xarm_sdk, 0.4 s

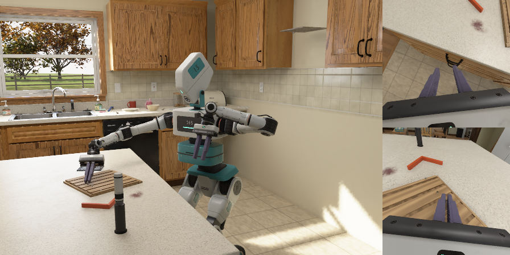R 733 -225 41, 64 55 -53, 65 -76 -1, 6. L 419 268 171, 42 0 -91, 0 -100 0, 40. Base. Camera 1758 1255 594, -78 -60 -16, -61 79 -1
right.set_servo_cartesian([733.2, -225.1, 41.2, -179.3, -57.8, 39.9])
right.set_gripper_position(40)
left.set_servo_cartesian([418.7, 268.2, 171.0, 180.0, -25.1, -0.2])
left.set_gripper_position(263)
base.move(0.0, 0.0, 0.0)

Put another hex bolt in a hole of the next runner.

right.set_servo_cartesian([732.8, -224.8, 39.9, -179.0, -62.9, 40.1])
right.set_gripper_position(0)
left.set_servo_cartesian([418.9, 268.0, 170.9, 180.0, -25.1, -0.2])
